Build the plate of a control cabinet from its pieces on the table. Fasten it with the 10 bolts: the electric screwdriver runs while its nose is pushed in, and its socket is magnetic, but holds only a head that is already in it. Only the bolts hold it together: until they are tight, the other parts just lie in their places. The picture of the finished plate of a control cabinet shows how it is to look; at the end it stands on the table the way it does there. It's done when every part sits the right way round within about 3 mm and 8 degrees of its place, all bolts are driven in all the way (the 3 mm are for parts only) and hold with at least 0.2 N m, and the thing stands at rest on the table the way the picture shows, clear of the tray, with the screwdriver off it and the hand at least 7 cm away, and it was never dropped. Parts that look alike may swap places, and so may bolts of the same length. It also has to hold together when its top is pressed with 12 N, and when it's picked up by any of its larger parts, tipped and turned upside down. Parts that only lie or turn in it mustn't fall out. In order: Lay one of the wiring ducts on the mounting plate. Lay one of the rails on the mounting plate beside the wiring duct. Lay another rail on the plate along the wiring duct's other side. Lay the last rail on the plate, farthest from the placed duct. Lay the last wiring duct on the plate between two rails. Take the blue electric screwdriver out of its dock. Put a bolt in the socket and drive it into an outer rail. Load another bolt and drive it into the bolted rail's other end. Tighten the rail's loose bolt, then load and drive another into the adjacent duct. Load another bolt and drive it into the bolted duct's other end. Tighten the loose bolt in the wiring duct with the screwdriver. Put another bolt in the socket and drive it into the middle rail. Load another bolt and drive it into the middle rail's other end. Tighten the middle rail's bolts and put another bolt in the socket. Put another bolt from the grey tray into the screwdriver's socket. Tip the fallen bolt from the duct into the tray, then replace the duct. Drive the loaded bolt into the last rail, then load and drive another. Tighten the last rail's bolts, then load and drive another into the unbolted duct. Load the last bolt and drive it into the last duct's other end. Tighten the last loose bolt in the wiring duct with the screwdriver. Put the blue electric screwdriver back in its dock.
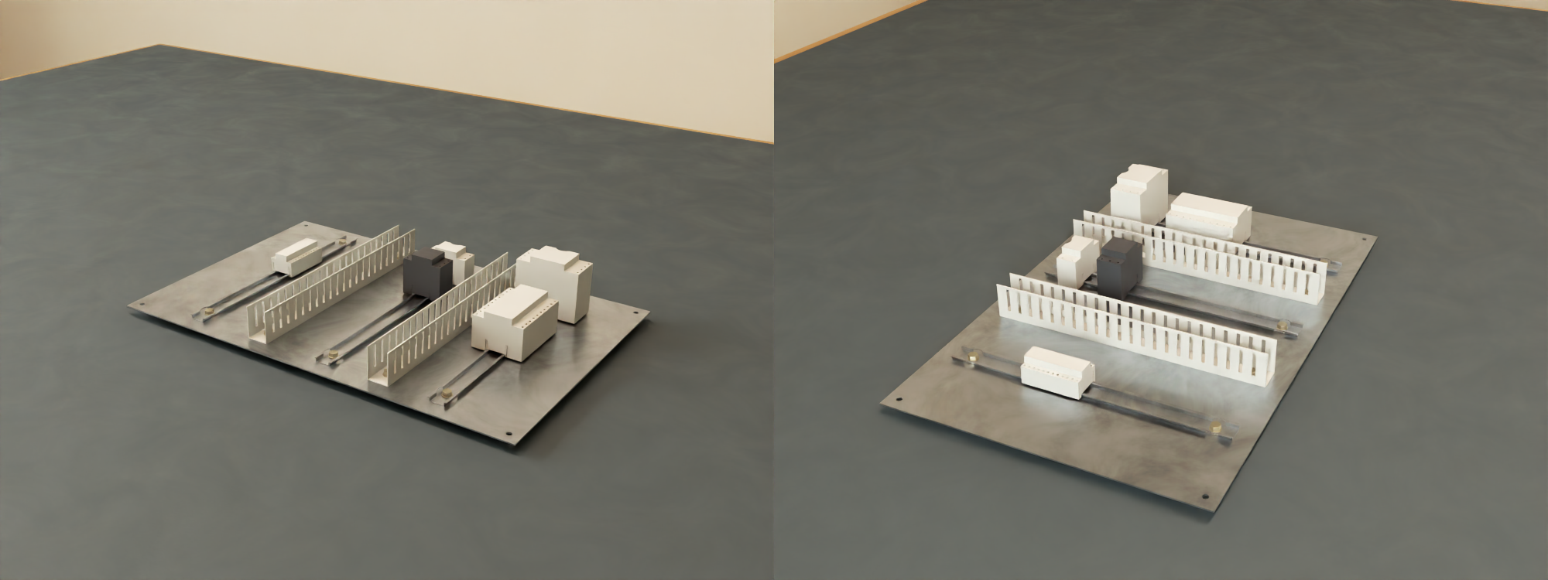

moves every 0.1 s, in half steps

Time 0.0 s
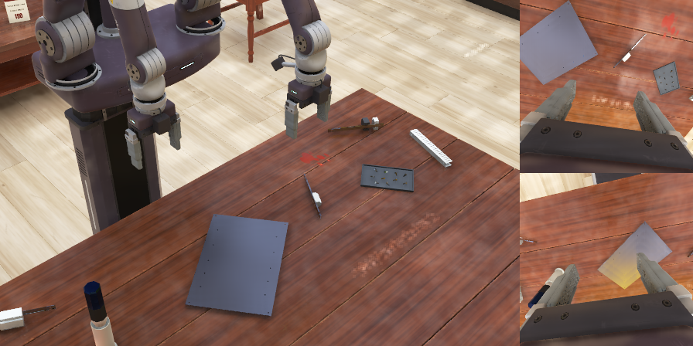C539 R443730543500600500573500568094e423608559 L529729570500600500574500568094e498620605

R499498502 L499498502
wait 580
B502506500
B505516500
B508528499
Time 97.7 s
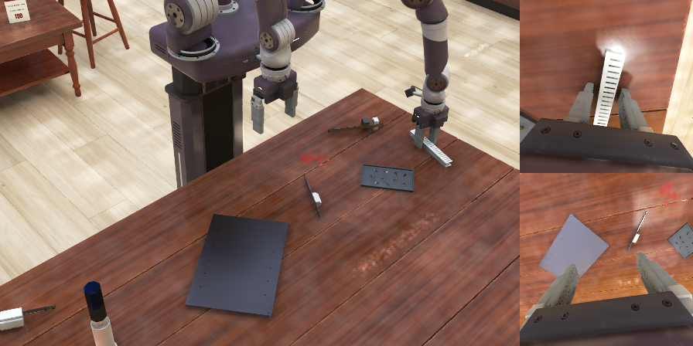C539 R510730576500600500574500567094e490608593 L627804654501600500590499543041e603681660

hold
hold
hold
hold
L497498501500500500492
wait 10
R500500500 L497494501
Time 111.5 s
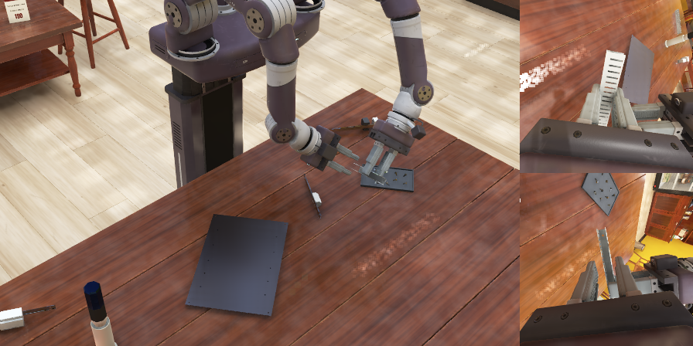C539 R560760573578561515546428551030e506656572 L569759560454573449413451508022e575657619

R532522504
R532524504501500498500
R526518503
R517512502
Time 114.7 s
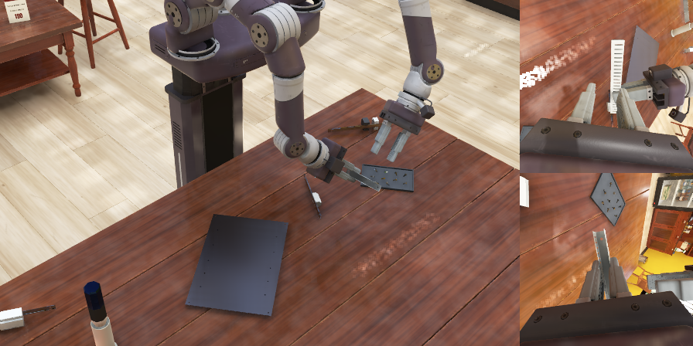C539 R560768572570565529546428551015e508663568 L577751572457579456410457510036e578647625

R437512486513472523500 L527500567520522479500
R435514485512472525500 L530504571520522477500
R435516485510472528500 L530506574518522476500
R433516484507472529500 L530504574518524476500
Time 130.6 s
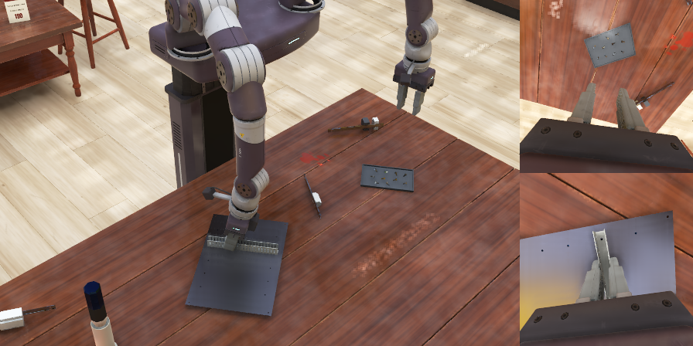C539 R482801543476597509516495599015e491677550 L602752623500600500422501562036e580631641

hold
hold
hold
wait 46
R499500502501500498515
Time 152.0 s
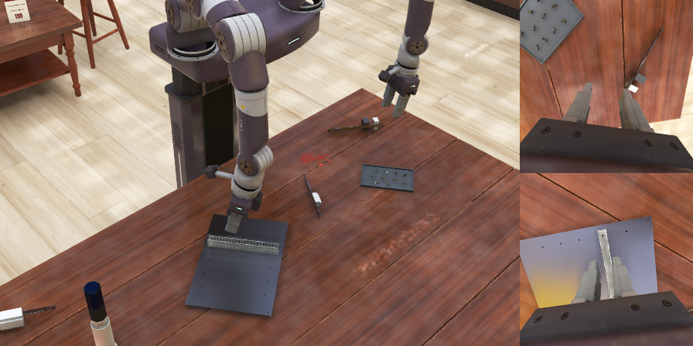C539 R485783542476597509516494599023e491660551 L598777658484599500459493591045e597649659

L489556583490534510500e538558571
L486554579491530509500
L486550572491526509500
L487540557492522507500
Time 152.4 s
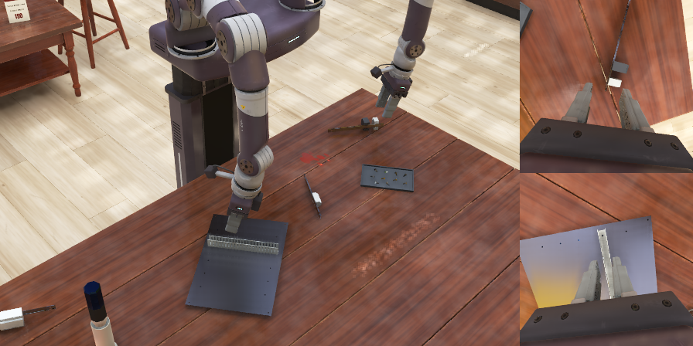C539 R485783542476597509516494599023e491660551 L596788674476597497479498598045e604662674

L492524539494516503500
L496510520
L496502507500504500500
hold
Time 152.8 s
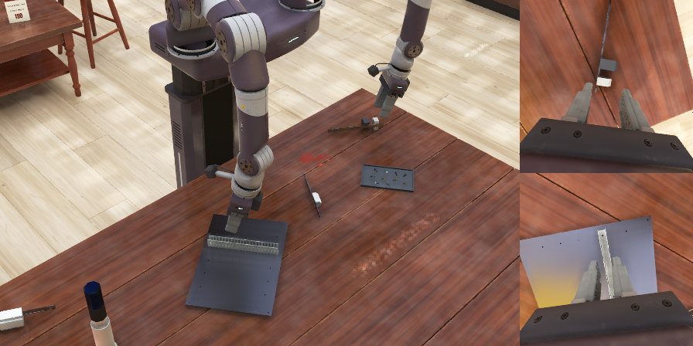C539 R485783542476597509516494599023e491660551 L595791678475597496485500599045e605666680

L500498500501500498500
hold
hold
hold
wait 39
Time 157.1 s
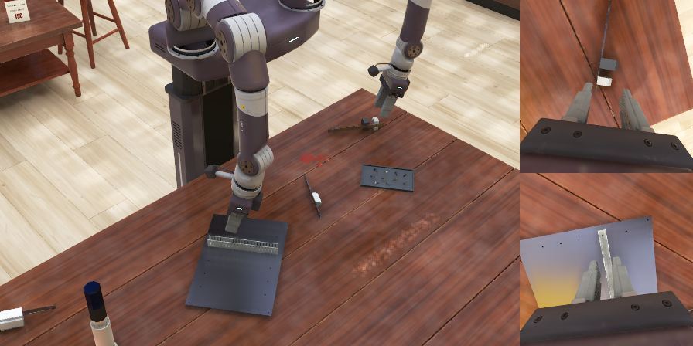C539 R485783542476597509516494599023e492660551 L595791678475597496485500599045e605665680

L496502498
L491508495499500502500
L486518492
L483530493497500501500
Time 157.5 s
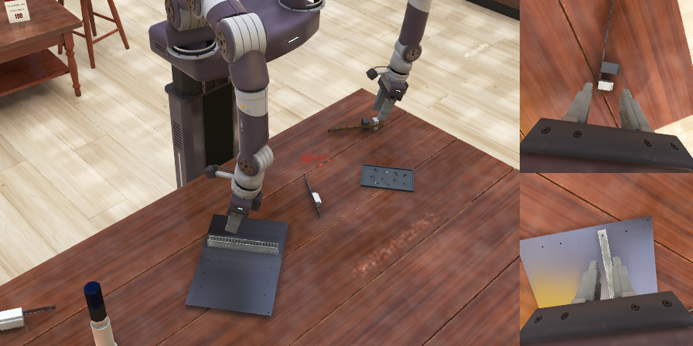C539 R485783542476597509516495599023e492660551 L594794677474597496485500599045e605668679

L482536495
L486532497
L489524499
L494514499
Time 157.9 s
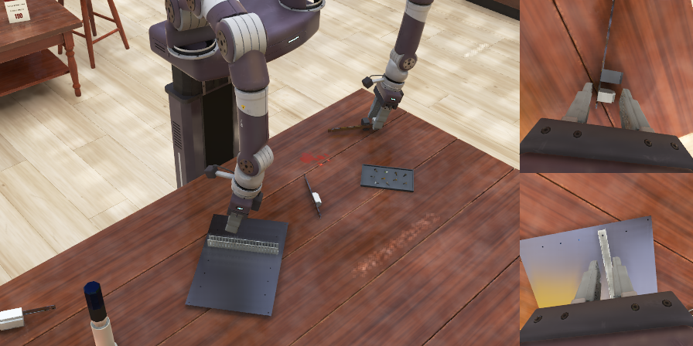C539 R485783542476597509516495599023e492660551 L591800676474596495485501599045e604675679

L497508501
hold
hold
hold
L498498499500500500473
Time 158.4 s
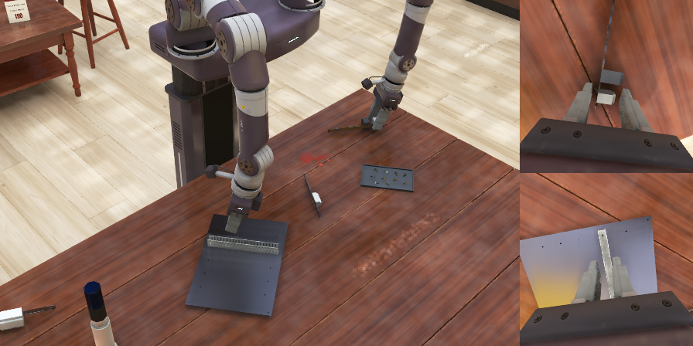C539 R485783542476597509516495599023e492660551 L591801676474596495485501599045e604676679

hold
hold
hold
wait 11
L497496501
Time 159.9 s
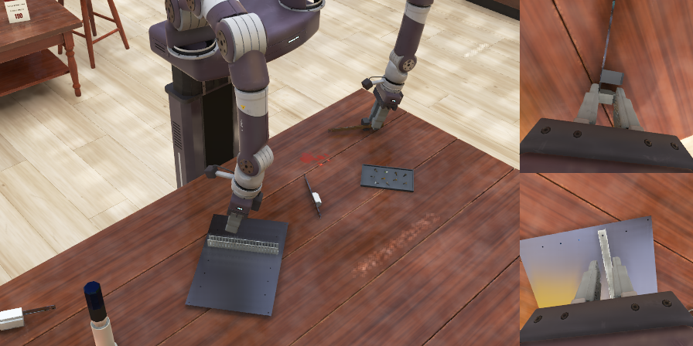C539 R485783542476597509516494599023e492660551 L591801676474596495485501599026e604676679

R503498504502504501500 L497490501
R512494507504508500503 L497482501
R526492512509516500500 L498466499500498500500
R536488517516522500500 L497452496500496500500
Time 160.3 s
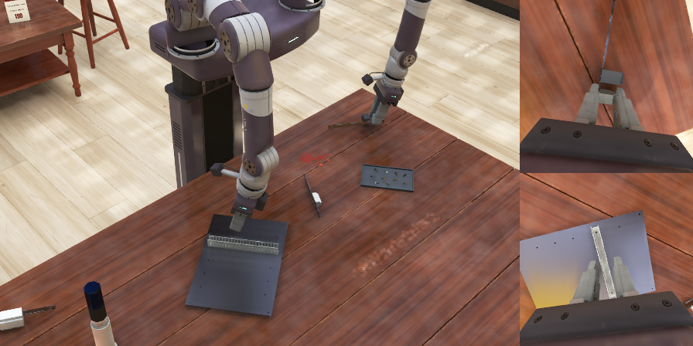C539 R489782544476596516524490597026e493660551 L591796676475597495484501599026e604672679

R548486522520528497500 L494452478501490503500
R555488525523530495504 L486460458503482506500
R556488526524530493500 L485474437503474506500
R557486525525530488500 L482484420503468506500
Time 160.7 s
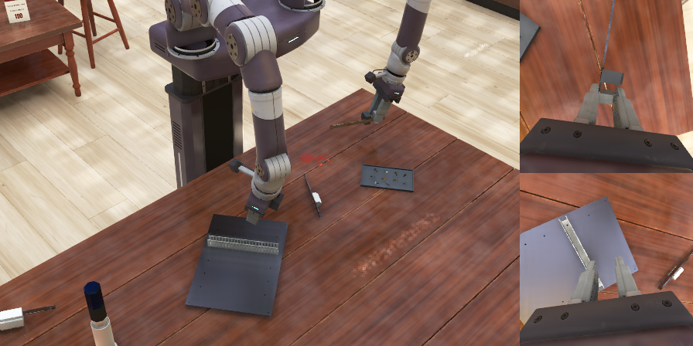C539 R500780549485592535543474587030e496662551 L589789666472596494469498595026e602664671

R558484523522532485500 L482490412502464508500
R559484521520532484504 L478492411501460510500
R559486521519530483500 L479492409501460510500
R557486520518530480500 L479492409501462510500
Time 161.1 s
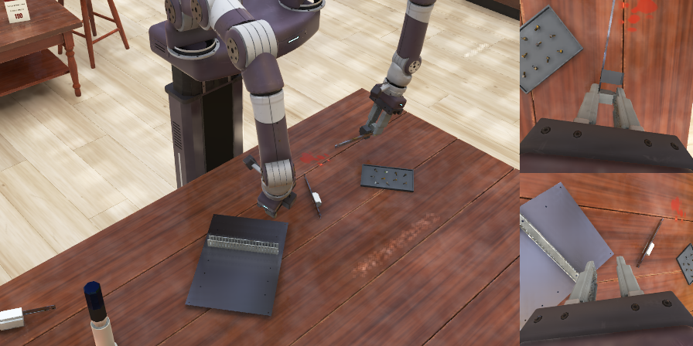C539 R513777553504587549556458571034e497663550 L585787646469594489445492583026e599664657

R557484520517532477500 L479492409499462511500
R558484518515532476504 L479492409499462511500
R557484517511532476500 L479490409498462512500
R555484516507532474500 L478488408499462515500
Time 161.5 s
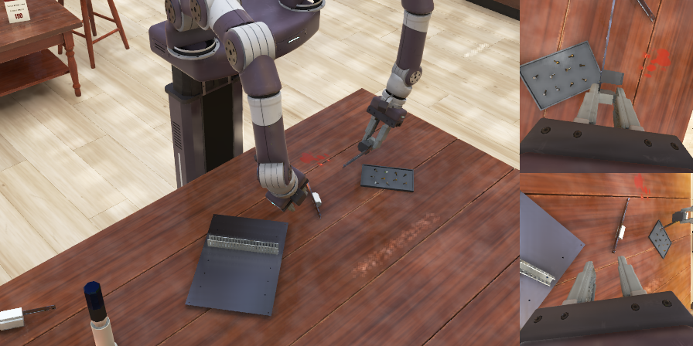C539 R524774556526581553562444555038e496664550 L581786630466592481428487568026e594664645

R553484515505532473500 L479488406499462515500
R554486514505530473503 L478488408498462517500
R554486514503530474500 L478488408497464519500
R552484513500532475500 L479488406497464519500
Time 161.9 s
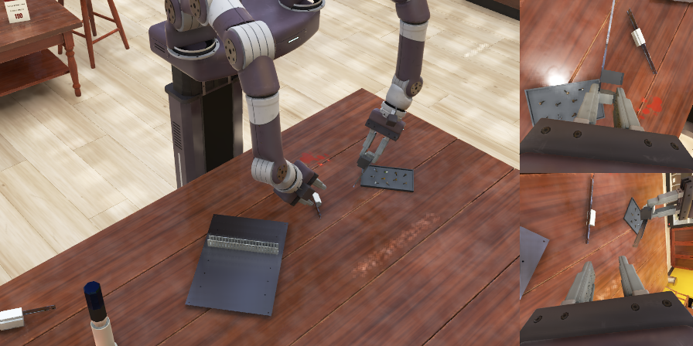C539 R536771559550572547561432539041e496664551 L576784610461588471414477546026e588665635

R550484509496532475500 L479488406496466520500
R548484508493532476504 L480486404495466522500
R550484509492532477500 L479486406495468525500
R551488507491530479500 L480488404495468525500
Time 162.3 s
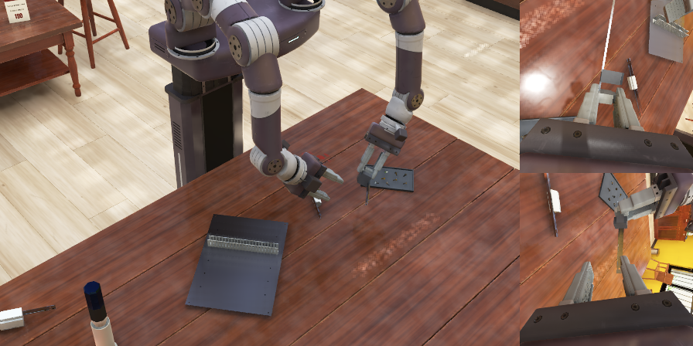C539 R549768561573563528556422528045e498664556 L571781587455580459411462523026e584668627

R550500509493524484500 L481488410495472525500
R547508510493518487500 L483488418495474522500
R538514510495512493500 L486490438497480519500
R526514510497506496500 L491492463498488512500
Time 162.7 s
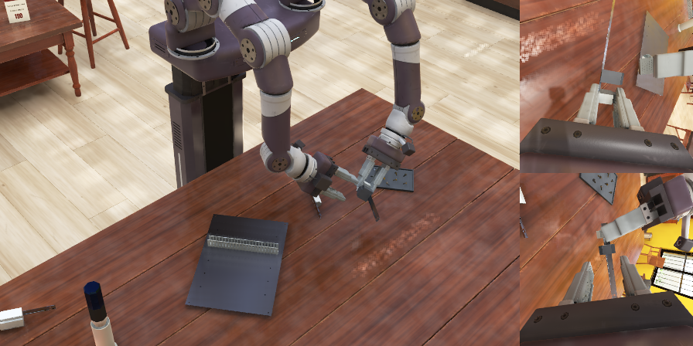C539 R558770562580558517553419525045e503668561 L568780572452572450414449510026e580673621

R514508508 L495494484497494505500
L498496495
hold
hold
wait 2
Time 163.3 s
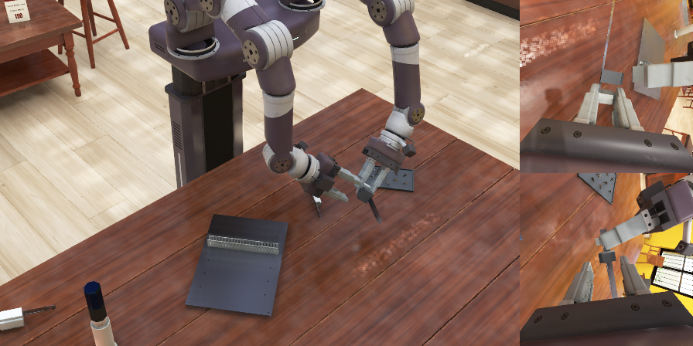C539 R559771563580558517553419525045e505670562 L568779570452571449415448509026e579674621

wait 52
R501500503
R510504503
R520512504
R531520506502500501500
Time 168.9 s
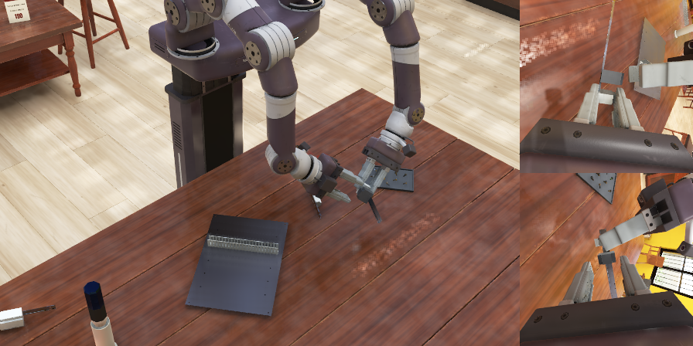C539 R561772563580558517553419525045e506671563 L568779570452571449415448509026e579674621

R535524508
R530520507
R520514504
R511508504
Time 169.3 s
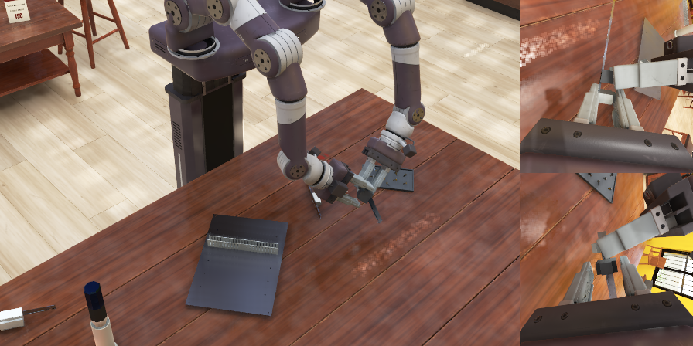C539 R568777564580558517553419524045e510676565 L568779570452571449415448509026e579674621

R505504503
hold
hold
R499498502501500498477
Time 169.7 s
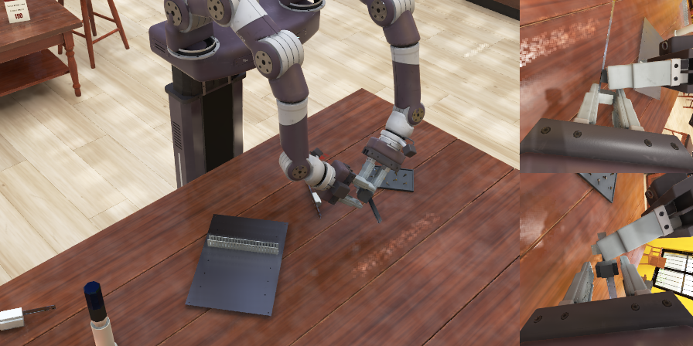C539 R569778564580558517554419524045e510677566 L568779570452571449415448509026e579674621

hold
hold
hold
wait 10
L499498502500500500514
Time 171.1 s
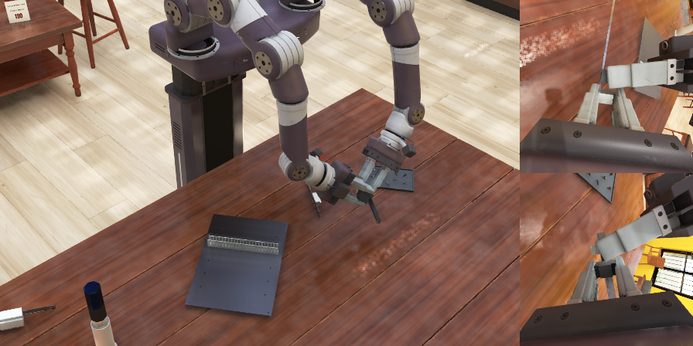C539 R569778564580557517553419524030e510678566 L568779570452571449415448509026e579674621

L499498502500500500512
hold
L502492505
L507486513
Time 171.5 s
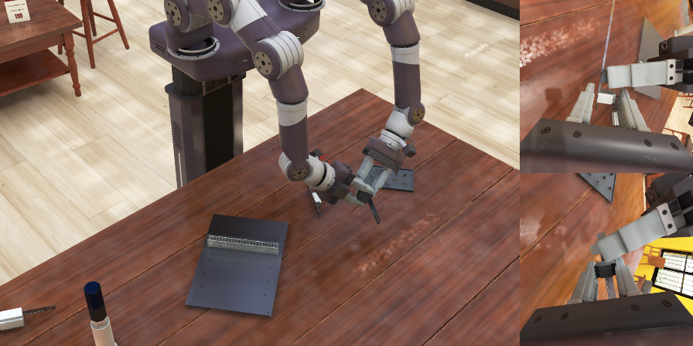C539 R569778564580557517553419524030e510678566 L568779571452571449415448509038e579674621

R494498499501502503500 L517476523
R487500495504506505500 L524466531503502499500
R478500490511512508500 L528466540507508495500
R469500485518516512500 L528474549512514491500
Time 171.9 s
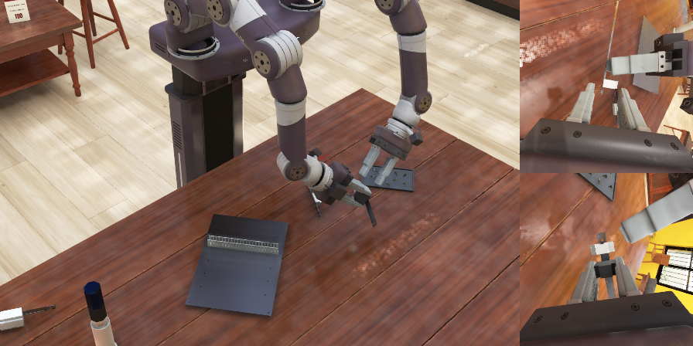C539 R567778563579559516557420518030e509677565 L573773577452573451414449509038e583667624

R463502480521518516500 L527484554517518486500
R458506477523522517500 L527490556521522482500
R456506476523524517500 L530496558523524479500
R455504478523524517500 L532498559521526478500
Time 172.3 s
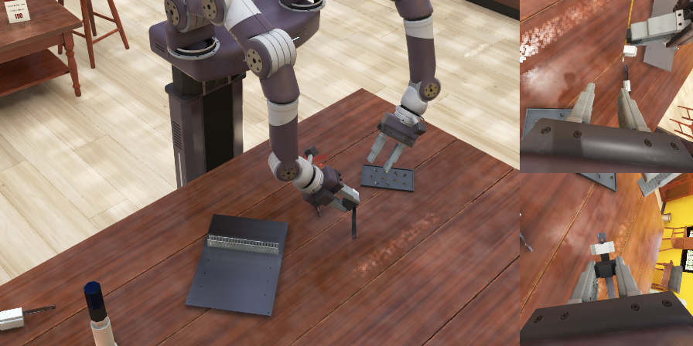C539 R558779558574566514567426495030e506674561 L579771588455584468411458516038e584660627

R454504479523524517500 L533498557520526477500
R456504480523526517500 L535498556518526476500
R456504480522526519500 L536498559516526475500
R455504478520526518500 L536496559514526474500
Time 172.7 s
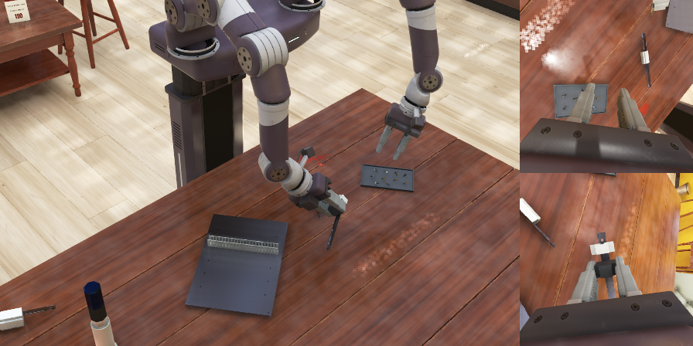C539 R549781553568572513572438471030e502671557 L587771600466593486409471528038e585654629

R454504479520528518500 L536496559513526473500
R454504479518528517500 L536496559510528474500
R453504481518528517500 L535496560508528473500
R454502479518530517500 L534496559505528473500
